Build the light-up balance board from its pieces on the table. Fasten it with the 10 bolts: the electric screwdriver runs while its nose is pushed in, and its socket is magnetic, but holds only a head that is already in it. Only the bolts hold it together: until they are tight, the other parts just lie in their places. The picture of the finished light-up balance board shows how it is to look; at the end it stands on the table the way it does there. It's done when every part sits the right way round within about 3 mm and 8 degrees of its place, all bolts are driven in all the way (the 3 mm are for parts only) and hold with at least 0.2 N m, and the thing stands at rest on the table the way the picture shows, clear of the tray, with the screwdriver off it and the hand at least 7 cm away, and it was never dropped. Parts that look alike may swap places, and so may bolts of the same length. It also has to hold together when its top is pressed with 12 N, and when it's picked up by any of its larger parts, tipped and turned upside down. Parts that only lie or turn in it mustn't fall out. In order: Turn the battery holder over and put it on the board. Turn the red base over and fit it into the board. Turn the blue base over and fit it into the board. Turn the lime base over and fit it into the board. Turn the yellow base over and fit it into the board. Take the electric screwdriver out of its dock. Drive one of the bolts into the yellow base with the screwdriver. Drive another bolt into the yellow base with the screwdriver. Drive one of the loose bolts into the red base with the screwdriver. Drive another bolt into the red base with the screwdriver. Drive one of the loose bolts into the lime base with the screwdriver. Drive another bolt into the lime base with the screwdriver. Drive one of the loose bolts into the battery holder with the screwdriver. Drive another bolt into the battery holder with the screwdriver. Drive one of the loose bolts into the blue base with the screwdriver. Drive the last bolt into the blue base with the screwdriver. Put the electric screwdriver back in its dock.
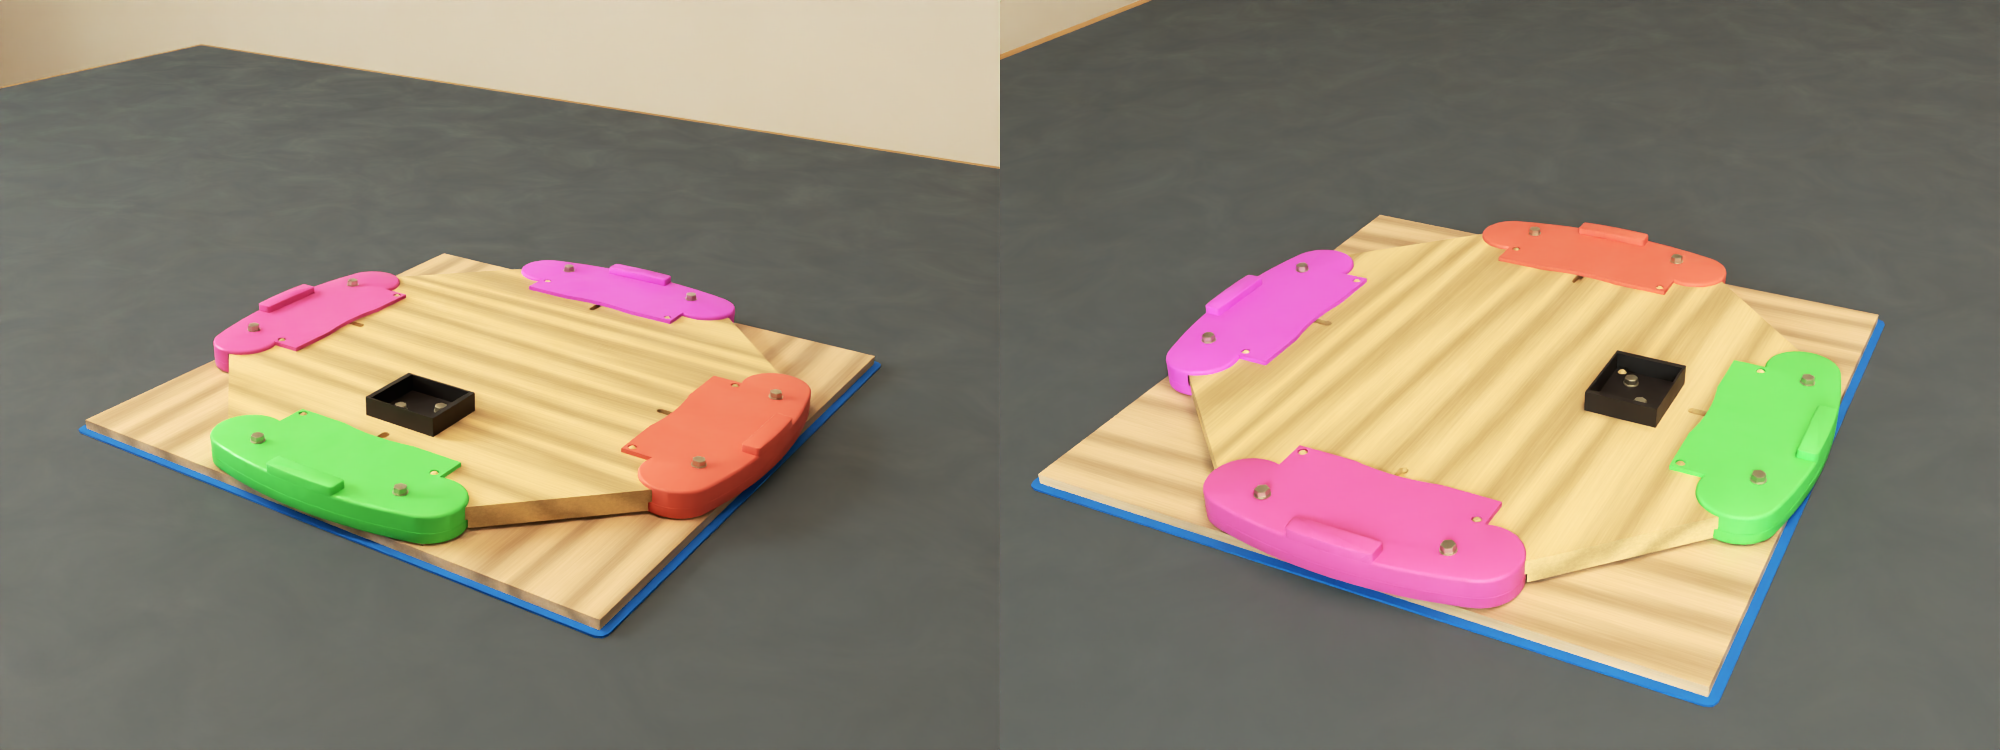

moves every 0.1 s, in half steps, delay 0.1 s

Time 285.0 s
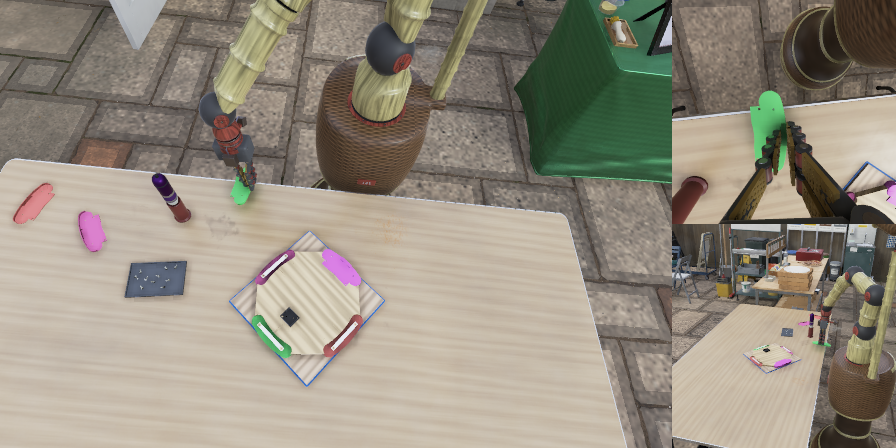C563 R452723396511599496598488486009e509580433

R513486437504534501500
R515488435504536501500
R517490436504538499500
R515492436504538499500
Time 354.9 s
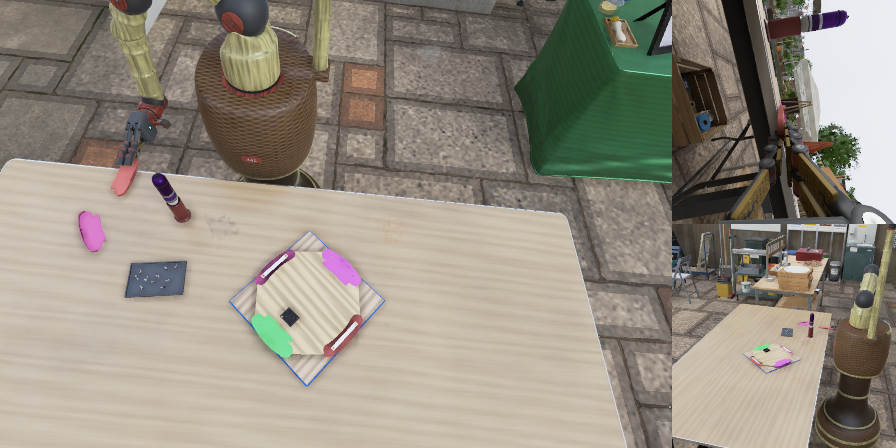C563 R352739420492496400487401505002e382640482

hold
hold
hold
hold
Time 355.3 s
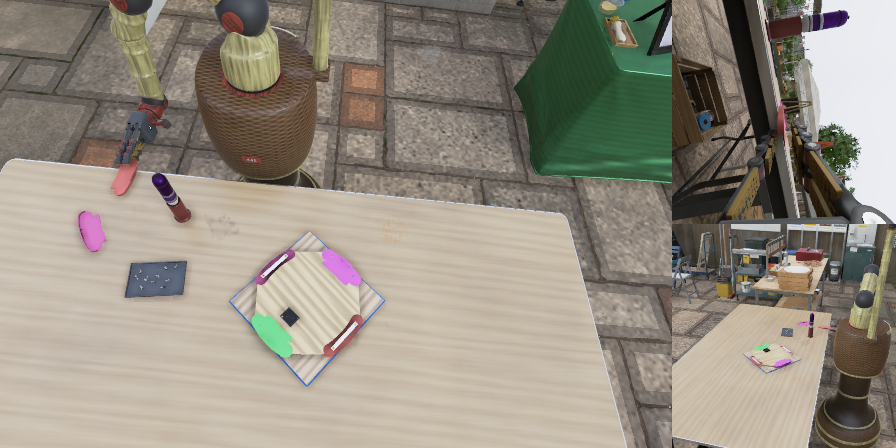C563 R352739420492496400488401505024e382640482

hold
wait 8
R503498503
R502498510
R503498522
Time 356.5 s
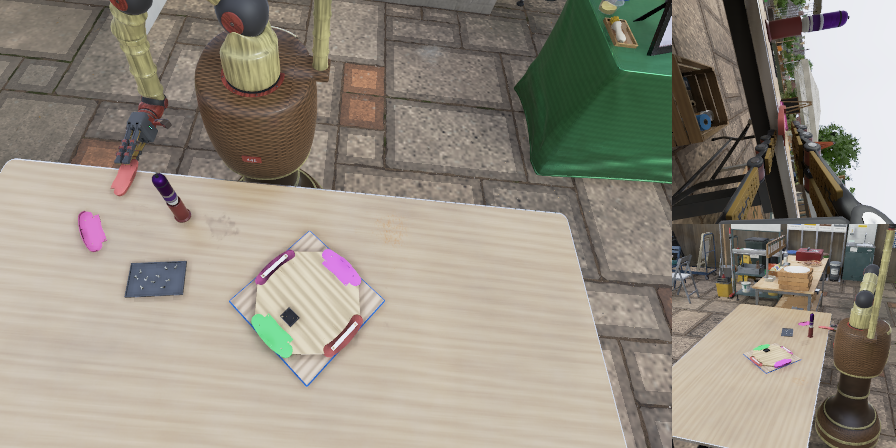C563 R353739420492496400487401505024e382640482

R503498538
R506494548
R505488552
R504480542502498500503
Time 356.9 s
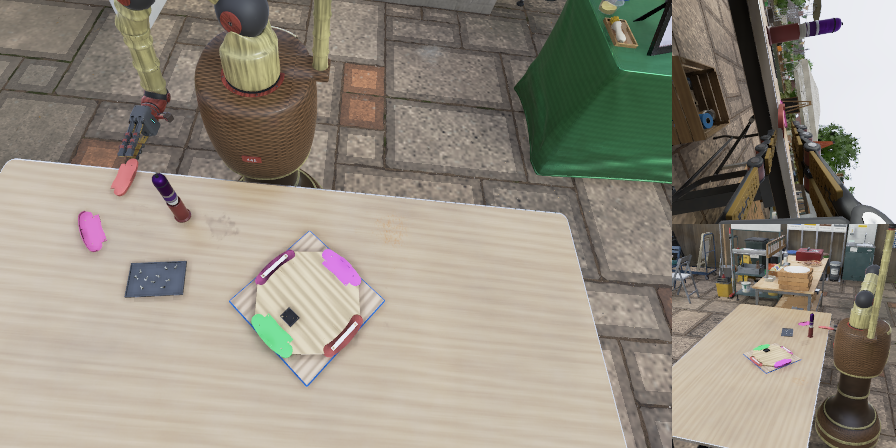C563 R353738430492496400488401505024e383640489

R504472526504492501503
R506468509509486502503
R505470495513480503503
R506474484517474504503
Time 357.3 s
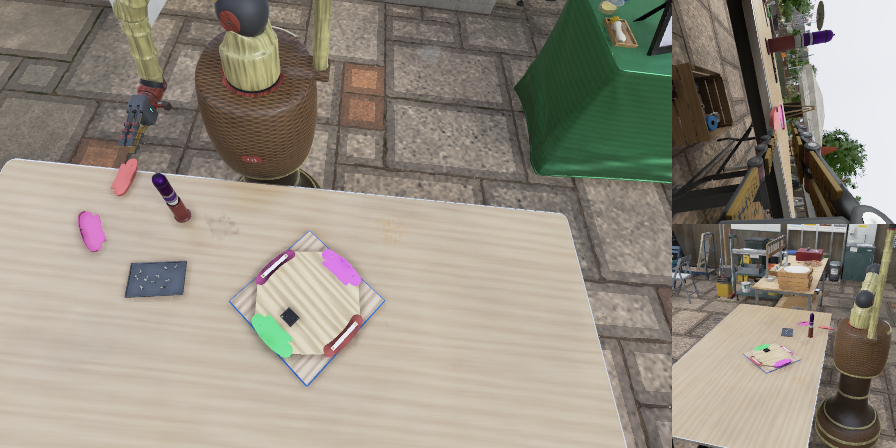C563 R354733433500502400488401498027e384632490

R506478482520472505495
R506482482520470505500
R506484484520470507500
R504484484521470509500
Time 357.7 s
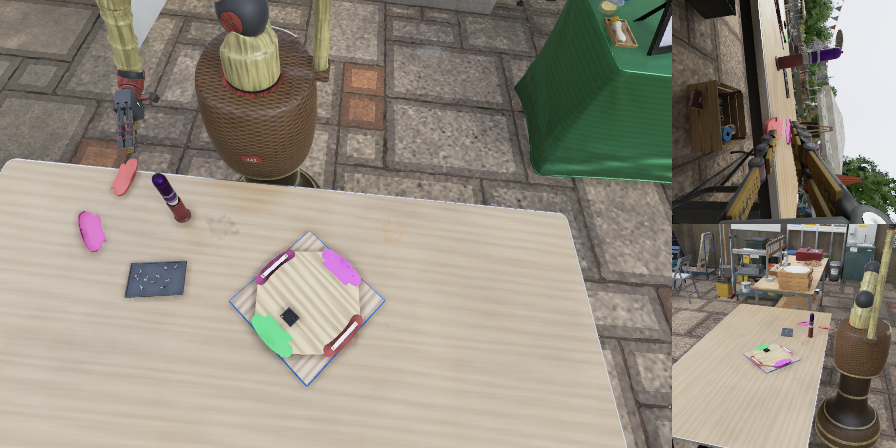C563 R355730430518515403493402483022e382624485

R504486484521470509500
R506486484521472509500
R506486484521472511500
R506486484521472511500
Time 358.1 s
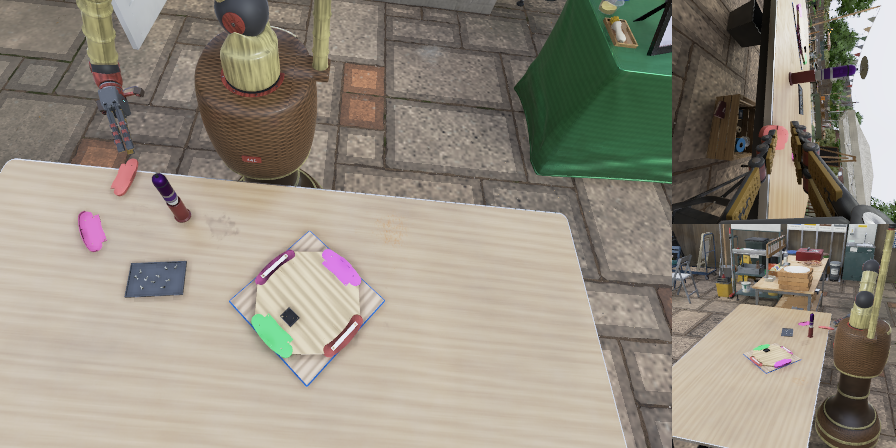C563 R356727426538534414507406466022e381612476

R504486484520472514500
R504488484520472514500e508470459
R504490484518472516500
R504490484518474516500
